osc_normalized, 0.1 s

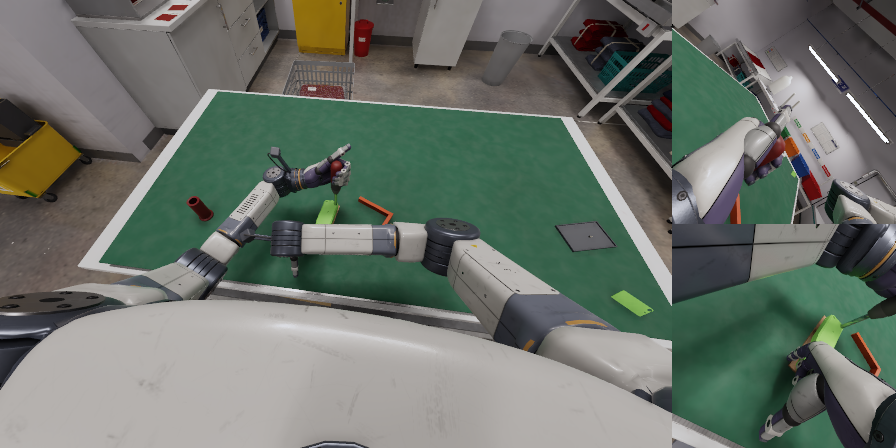R 348 153 29, -27 -1 -96, 96 2 -27, 72, tips 15 -12 123, 15 105 124, 6 44 74, -10 40 66, -21 39 60. L 522 29 205, -48 -86 18, -88 48 -3, 0, tips 65 -97 79, 21 -36 82, 5 -30 72, -11 -29 67, -29 -44 76. Base. Head 9 60. Camera 115 10 659, 50 8 -87, 15 -99 0

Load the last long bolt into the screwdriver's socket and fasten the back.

[0.000, 0.000, 0.000, 0.000, 0.000, 0.000, -0.49, 0.000, 0.000, 0.000, 0.000, 0.000, 0.000, 0.000, 0.000, 0.000, 0.000, 0.000, 0.000, 0.000, 0.000, 0.000, 0.000, 0.000, 0.000, 0.000, 0.000, 0.000, 1.00, 0.000, 0.000, 0.000, 0.000, 0.000, 0.000, 0.000, 0.000, 0.000, 0.000, 0.000, 0.000, 0.000, 0.000, 0.000, 0.000, 0.000, 0.000, 0.000, 0.000]
